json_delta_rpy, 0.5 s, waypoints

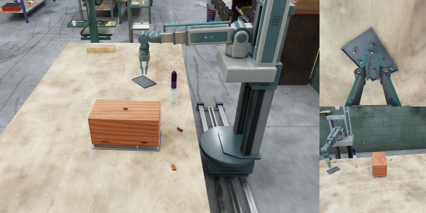R 627 -40 61, 2 4 -100, -99 -11 -3, 11. Base. Camera 527 1667 899, 0 -84 -55, -100 0 0

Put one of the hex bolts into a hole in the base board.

{"arm": {"position": {"x": 9.3, "y": -18.1, "z": -4.3}, "rotation": {"roll": -1.1, "pitch": -2.0, "yaw": 38.9}}, "base": {"forward": 0.0, "left": 0.2, "turn_left": 0.0}}
